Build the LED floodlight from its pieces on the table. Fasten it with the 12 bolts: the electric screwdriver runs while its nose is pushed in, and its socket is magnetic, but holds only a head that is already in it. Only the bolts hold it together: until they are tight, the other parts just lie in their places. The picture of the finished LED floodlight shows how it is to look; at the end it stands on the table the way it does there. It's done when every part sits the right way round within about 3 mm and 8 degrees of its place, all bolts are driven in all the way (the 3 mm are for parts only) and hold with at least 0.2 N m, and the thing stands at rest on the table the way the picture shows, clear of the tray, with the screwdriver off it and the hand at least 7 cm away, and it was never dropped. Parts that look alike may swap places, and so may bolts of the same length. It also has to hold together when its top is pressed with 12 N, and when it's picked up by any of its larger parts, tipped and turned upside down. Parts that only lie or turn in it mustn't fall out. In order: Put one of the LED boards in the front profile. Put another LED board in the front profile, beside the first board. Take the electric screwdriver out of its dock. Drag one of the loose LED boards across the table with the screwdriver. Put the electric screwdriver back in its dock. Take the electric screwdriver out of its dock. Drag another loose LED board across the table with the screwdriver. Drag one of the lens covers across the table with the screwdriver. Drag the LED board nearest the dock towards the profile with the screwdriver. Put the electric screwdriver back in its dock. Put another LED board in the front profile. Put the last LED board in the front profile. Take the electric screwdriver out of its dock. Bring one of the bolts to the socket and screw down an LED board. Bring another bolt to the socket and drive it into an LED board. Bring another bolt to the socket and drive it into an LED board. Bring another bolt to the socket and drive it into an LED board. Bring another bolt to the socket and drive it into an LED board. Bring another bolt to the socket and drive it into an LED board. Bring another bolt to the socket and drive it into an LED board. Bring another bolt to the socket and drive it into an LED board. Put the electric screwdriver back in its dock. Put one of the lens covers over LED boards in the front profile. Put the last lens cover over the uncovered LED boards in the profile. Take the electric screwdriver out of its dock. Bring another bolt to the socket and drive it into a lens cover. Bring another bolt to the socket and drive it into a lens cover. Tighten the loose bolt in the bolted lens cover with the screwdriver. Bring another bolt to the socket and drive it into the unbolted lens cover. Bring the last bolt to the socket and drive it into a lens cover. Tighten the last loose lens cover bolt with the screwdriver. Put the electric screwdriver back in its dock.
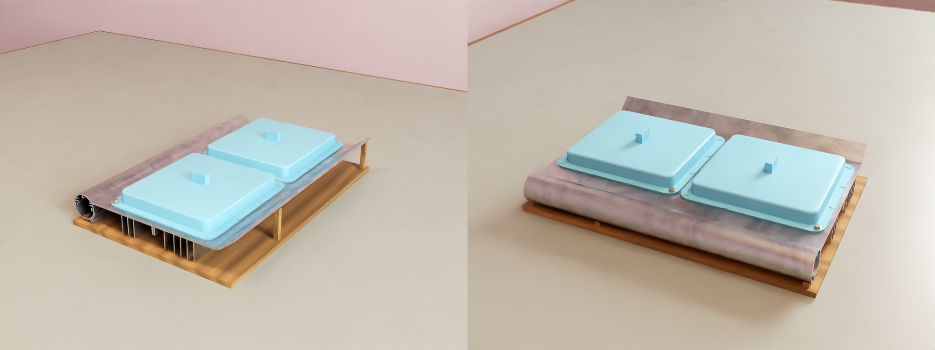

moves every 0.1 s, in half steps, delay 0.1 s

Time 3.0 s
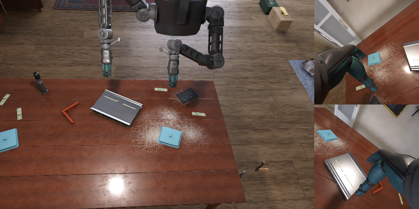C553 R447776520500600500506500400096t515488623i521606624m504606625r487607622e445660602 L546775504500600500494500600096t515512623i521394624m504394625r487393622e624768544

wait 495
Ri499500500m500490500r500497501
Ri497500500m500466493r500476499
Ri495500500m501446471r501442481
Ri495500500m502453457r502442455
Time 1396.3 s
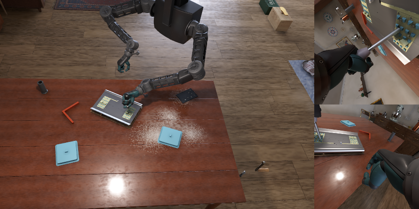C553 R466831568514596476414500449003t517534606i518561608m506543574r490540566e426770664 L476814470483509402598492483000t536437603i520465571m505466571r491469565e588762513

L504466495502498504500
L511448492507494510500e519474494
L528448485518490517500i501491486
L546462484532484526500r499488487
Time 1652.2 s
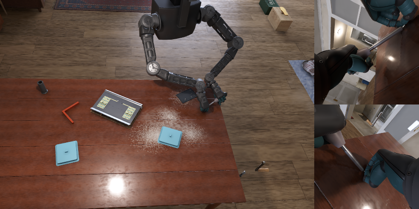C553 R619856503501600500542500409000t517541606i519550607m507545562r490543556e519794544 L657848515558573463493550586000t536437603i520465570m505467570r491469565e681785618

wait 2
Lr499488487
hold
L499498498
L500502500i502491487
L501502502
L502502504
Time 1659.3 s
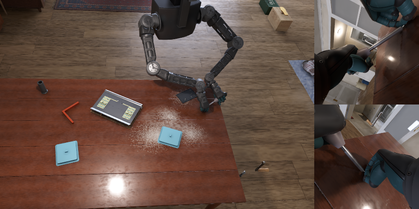C553 R619856503501600500542500409000t517541606i519550607m507545562r490543556e519794544 L657848515558573463493550586000t536437603i520465570m506466570r491469565e681785619

L500500496
L501500497
L501500497r499488486
L501498497
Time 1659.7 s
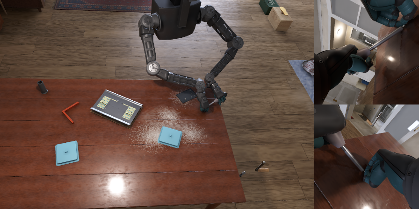C553 R619856503501600500542500409000t517541606i519550607m507545562r490543556e519794544 L657848515558573463493550586000t536437603i519465570m505467570r491469565e681785619

hold
L500496496m500486490r500488486
L498496496
hold
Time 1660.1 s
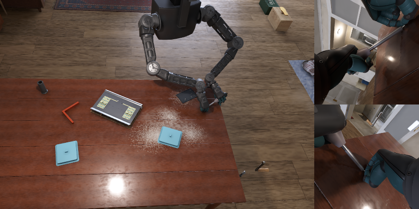C553 R619856503501600500542500409000t517541606i519550607m507545562r490543556e519794544 L657848514558573463493550586000t536437603i520465571m505466570r491469565e681786618

L498496501
hold
Lm500487489
Rt503519487i504483487
Rt503517489i504485489m500500501
Rt502514491i503487491m500499502r500500501
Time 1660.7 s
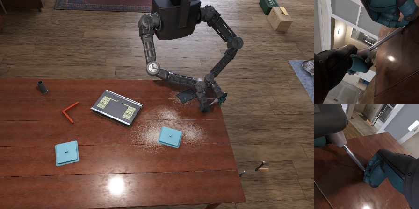C553 R619856503501600500542500409000t517541606i519550607m507545563r490543556e519794544 L657848515558572463493550586000t536437603i520465570m505467570r491469565e681786618

Rt502513492i502489492m500499502
Rt502514492i503488492m500499502r500499502 Lr499488487
hold
Rt502511494i502490494m500500501
Rt502510494i502491494m500500502r500500501 L500498500
Rt502511494
Rt502511493i502490493
Rt502512493 Lm500486490r498488487
Rt502511493
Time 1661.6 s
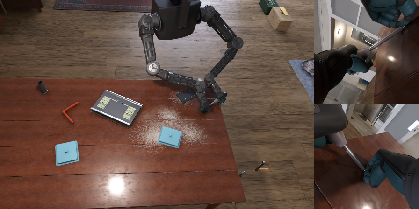C553 R619856503501600500542500409000t518541606i520550607m507544567r490542559e519794544 L657848514558572463493550586000t536437603i520465571m505467570r491469565e681786618

Rt501508496i501492496
Rt501505497i501495497m500500501r500499501 Li502491486
Rt500504498i500496498m500500502r500499502
Rm500500503r500499503
hold
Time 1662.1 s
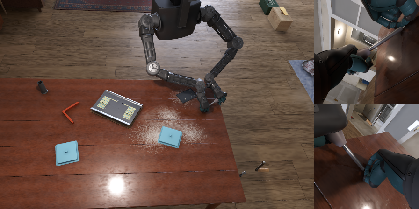C553 R619856503501600500542500409000t517540606i520550607m507544568r490541561e519794544 L657848515558572463493550586000t536437603i520465570m505466571r491469565e681785618

hold
Lr499488486
hold
Li501491486
hold
Rm499500501
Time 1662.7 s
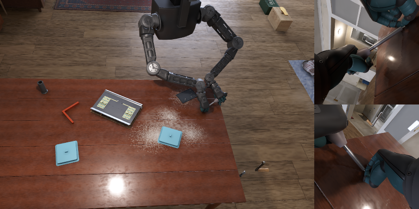C553 R619856504501600500542500409000t517540606i519550607m507544570r490541562e519794544 L657848515558572463493550586000t536437603i520465570m506466570r491469565e681785618

hold
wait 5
Lr500488486
hold
hold
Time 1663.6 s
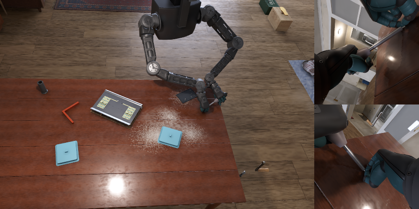C553 R619856504501600500542500409000t517540606i519550607m506544571r490541562e519794544 L657848515558572463493550586000t536437603i520465570m506467570r491469565e681785618

Lm500487489
hold
Lr499488487
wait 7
Lr498488487
Lm500486490
hold
hold
hold
Lr499488487
hold
hold
L503498501
L506496503
Ri501497498 L510492506
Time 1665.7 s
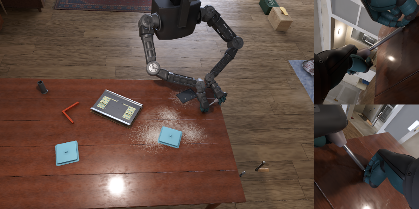C553 R619856504501600500542500409000t517540606i519550607m506544571r490541562e519794544 L658848515558572463493550586000t536437603i520465570m506467570r491469565e681785618

Rt501505498i501496498 L514488509
Rt501506497 L519486510
Ri500495497m500500499 L522484511
Rt501507497 L516488509
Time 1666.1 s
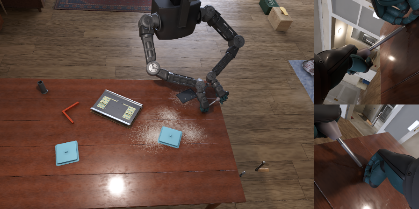C553 R619856504501600500542500409000t517540606i519550607m506544570r490541562e519794544 L662845517558572463492550586000t536437603i520465570m506467570r491469565e684783622

Rt501507496i501494496r500500499
Rt502508496i502493496m500500499
hold
Rt502509495i502492495m500500499r500501499
Rt502510495m500500499
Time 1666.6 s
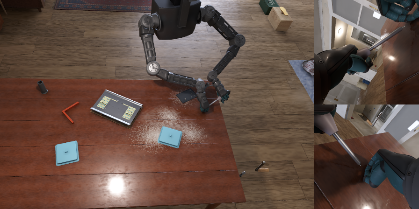C553 R619856504501600500542500409000t517540606i519550607m506544569r490542561e519794544 L663844517558572463492550586000t536437603i520465570m506467570r491469565e685783622

Rt502510494i502491494m500500499
Rt502511494m500500499r500500499
Ri502490494m500500499 Lr500488487
Rt502512493i502489493 Lm499487489
Rt502513493m500500499
Rt502513492i502488492r500500499 Lr499488487
Rt502514492 Li502491487
Rt502514491i502487491m500500499
Rt503515491
Rt503515490i503486490r500501499
Rt503516490m500501499
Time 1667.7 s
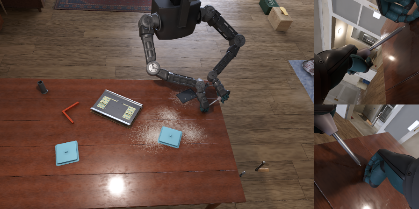C553 R619856504501600500542500409000t517541606i520550607m506544566r490542558e519794544 L663844517558573463492550586000t536437603i520465570m505467570r491469565e685783622

Rt503516489 Lm500486490
Rt503517489i503485489
Rm500500499r500500499
Rt504518488i504484488
Lr498488487
Rt504519487i504483487m500500499
Li501491486
Rt504520486i504482486r500501499
Rm500500499
Rt504521485i504481485 Lr499488487
hold
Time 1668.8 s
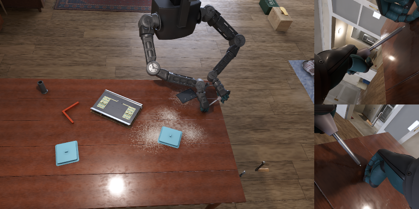C553 R619856503501600500542500409000t517541606i520550607m506545563r490543556e519794544 L663844517558573463492550586000t536437603i520465571m505466571r491469565e685783622

hold
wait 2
R498498501 L503496501
R497482499 L509492504m500487489
R492462493t504518487i504483487m500501498r499501498 L515482508502502499500e514480509
